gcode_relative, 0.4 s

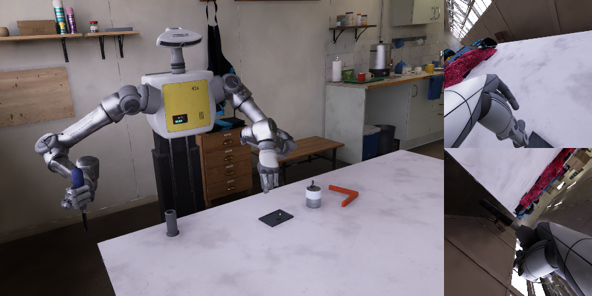R 514 -581 998, 58 -82 -3, 81 58 -10, 0, tips 22 64 115, 22 41 72, 6 41 72, -10 35 70. L 602 79 902, 0 -8 -100, -92 40 -3, 11, tips 16 -31 122, 18 -70 124, 7 -47 80, -11 -44 71. Base. Camera 1563 -559 1427, -86 42 -29, 46 88 -7

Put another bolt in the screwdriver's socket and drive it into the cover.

T1 G91 G1 X-0.3 Y-1.6 Z-0.8
T2 G91 G1 X-0.2 Y-1.7 Z0.3 A0.0 B0.0 C0.0 S10.6
M100 (base) 0.0 0.3 0.0
